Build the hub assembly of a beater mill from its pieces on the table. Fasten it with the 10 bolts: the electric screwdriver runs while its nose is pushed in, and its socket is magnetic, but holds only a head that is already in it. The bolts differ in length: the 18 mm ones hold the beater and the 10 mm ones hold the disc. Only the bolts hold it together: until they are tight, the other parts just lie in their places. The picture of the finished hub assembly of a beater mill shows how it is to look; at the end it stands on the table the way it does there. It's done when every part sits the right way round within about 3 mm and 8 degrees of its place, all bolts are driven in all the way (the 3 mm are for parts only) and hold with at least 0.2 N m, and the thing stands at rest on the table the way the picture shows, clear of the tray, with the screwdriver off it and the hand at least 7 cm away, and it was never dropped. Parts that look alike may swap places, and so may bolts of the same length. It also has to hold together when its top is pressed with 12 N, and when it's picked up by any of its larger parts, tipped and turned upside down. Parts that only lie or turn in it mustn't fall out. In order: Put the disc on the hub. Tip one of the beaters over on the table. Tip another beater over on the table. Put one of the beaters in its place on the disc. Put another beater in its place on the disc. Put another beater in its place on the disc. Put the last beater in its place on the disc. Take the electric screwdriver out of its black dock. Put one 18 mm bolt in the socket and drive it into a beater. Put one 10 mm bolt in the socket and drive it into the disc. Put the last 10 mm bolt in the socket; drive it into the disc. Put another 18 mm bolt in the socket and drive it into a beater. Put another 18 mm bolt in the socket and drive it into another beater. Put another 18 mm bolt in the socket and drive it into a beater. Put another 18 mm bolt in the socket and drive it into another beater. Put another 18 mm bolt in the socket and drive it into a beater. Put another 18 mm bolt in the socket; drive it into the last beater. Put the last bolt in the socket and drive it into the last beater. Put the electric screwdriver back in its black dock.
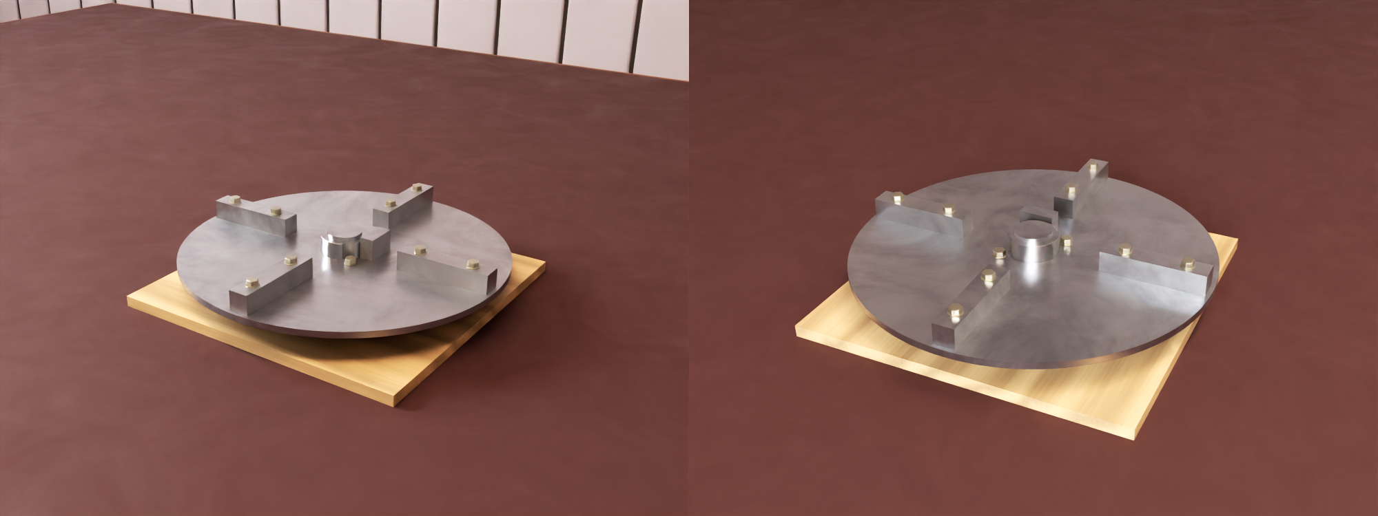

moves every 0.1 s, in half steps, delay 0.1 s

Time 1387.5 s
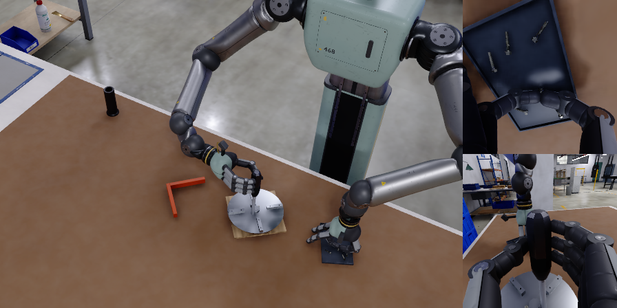C546 R526818532581504442442496418022t500479645i523520646m500520646r477519647e488789645 L594863502497600502588504453000t500509628i523409638m500494630r477410638e661757498

L503496500500500500500r500505503
L503490500
L501486501i500497498
L500482503
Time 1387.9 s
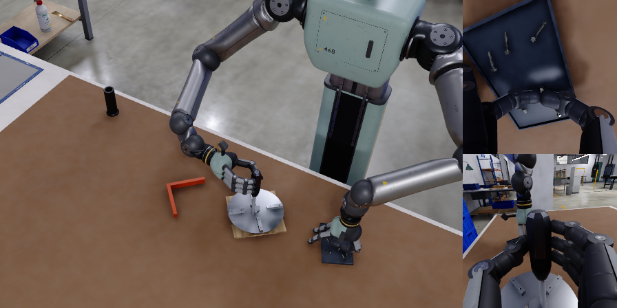C546 R526818532581504442442496418022t500479645i523520646m500520646r477519647e488789645 L594862502496600502588504453000t500509628i523411640m500494630r477414641e662756498

L500480503
L501484501
L501492499
L501496499
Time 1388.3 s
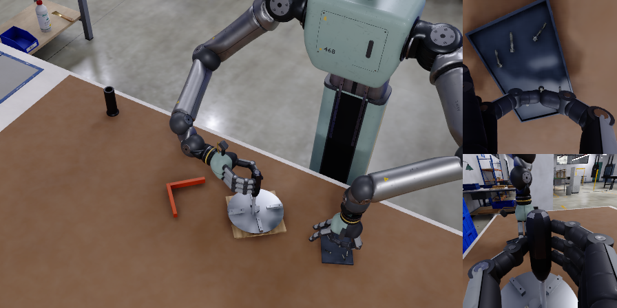C546 R526818532581504442442496418022t500479645i523520646m500520646r477519647e488789645 L594858502496600502588504453000t500509628i523409639m500494630r477415641e663754498

hold
hold
hold
hold
hold
Ri500483494
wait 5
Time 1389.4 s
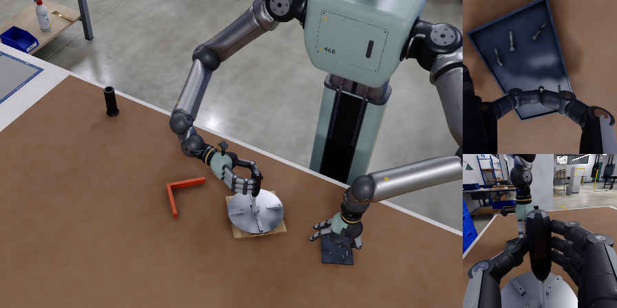C546 R526818532581504442442497418022t500479645i523520646m500520646r477519647e488789645 L594858502496600502588504453000t500509628i523409639m500494630r477415641e663754498

hold
hold
Lm500503499
hold
Lt500497498
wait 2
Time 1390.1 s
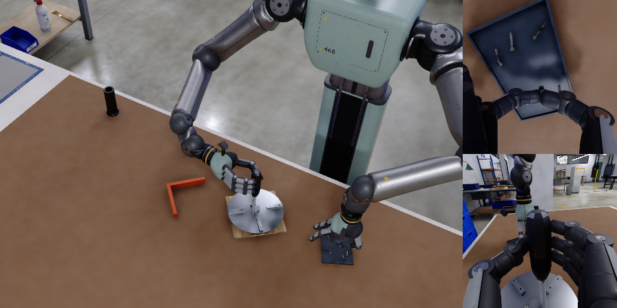C546 R526818532581504442442497418022t500479645i523520646m500520646r477519647e488789645 L594858502496600502588504453000t500509628i523409639m500495630r477415641e663754498

hold
hold
Rr500485495
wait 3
Re510508493
hold
hold
